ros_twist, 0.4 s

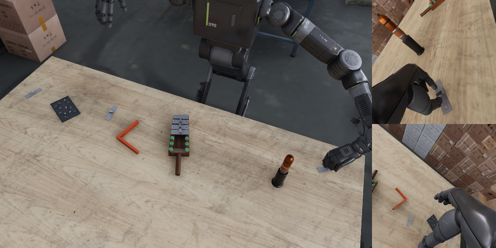R 353 -338 473, 0 0 -100, 100 0 0, 96, tips 15 -12 123, 21 106 124, 4 106 125, -13 107 122, -28 104 102. L 354 613 31, 0 0 -100, -58 82 0, 9, tips 15 -29 124, 15 -63 125, 6 -44 74, -10 -40 65, -22 -39 60. Base. Camera 1194 317 1083, -58 -25 -77, -40 92 1

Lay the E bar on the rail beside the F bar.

right_twist: {linear: {x: 0.000, y: 0.000, z: 0.000}, angular: {x: 0.00, y: 0.00, z: 0.00}}
right_gripper: {position: 0.096}
right_thumb: {thumb_x: 0.000, thumb_y: 0.000, thumb_z: 0.000}
right_index: {index_x: 0.000, index_y: 0.000, index_z: 0.000}
right_middle: {middle_x: 0.000, middle_y: 0.000, middle_z: 0.000}
right_ring: {ring_x: 0.000, ring_y: 0.000, ring_z: 0.000}
right_little: {little_x: 0.000, little_y: 0.000, little_z: 0.000}
left_twist: {linear: {x: -0.001, y: -0.001, z: -0.025}, angular: {x: 0.00, y: 0.00, z: 0.00}}
left_gripper: {position: 0.009}
left_thumb: {thumb_x: 0.000, thumb_y: 0.000, thumb_z: 0.000}
left_index: {index_x: 0.000, index_y: 0.000, index_z: 0.000}
left_middle: {middle_x: 0.000, middle_y: 0.000, middle_z: 0.000}
left_ring: {ring_x: 0.000, ring_y: 0.000, ring_z: 0.000}
left_little: {little_x: 0.000, little_y: 0.000, little_z: 0.000}
cmd_vel: {linear: {x: 0.000, y: 0.000}, angular: {z: 0.000}}
